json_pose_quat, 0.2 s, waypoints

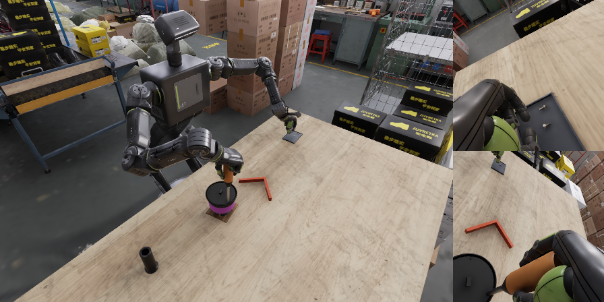R 533 -209 266, 0 1 -100, 26 97 1, 28, tips 15 24 124, 24 67 125, 6 67 125, -10 43 56, -21 41 51. L 420 484 19, 21 1 -98, 8 -100 0, 2, tips 18 -34 106, 18 -59 108, 7 -44 74, -10 -40 66, -21 -39 59. Base. Camera 950 -672 884, -52 57 -64, 74 67 -1
{"right": {"position": [0.533, -0.209, 0.266], "rotation": [0.000, -0.130, -0.991, -0.005], "gripper": 0.028, "thumb": [0.015, 0.024, 0.124], "index": [0.024, 0.067, 0.125], "middle": [0.006, 0.067, 0.125], "ring": [-0.010, 0.043, 0.056], "little": [-0.021, 0.041, 0.051]}, "left": {"position": [0.420, 0.484, 0.019], "rotation": [0.003, -0.994, -0.038, -0.106], "gripper": 0.002, "thumb": [0.018, -0.034, 0.106], "index": [0.018, -0.059, 0.108], "middle": [0.007, -0.044, 0.074], "ring": [-0.010, -0.040, 0.066], "little": [-0.021, -0.039, 0.059]}, "base": [0.000, 0.000, 0.000]}

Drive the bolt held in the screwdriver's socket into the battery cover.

{"right": {"position": [0.533, -0.209, 0.261], "rotation": [0.001, -0.130, -0.991, -0.004], "gripper": 0.013, "thumb": [0.016, 0.045, 0.118], "index": [0.022, 0.056, 0.122], "middle": [0.005, 0.057, 0.121], "little": [-0.021, 0.041, 0.052]}, "left": {"position": [0.420, 0.483, 0.019]}}
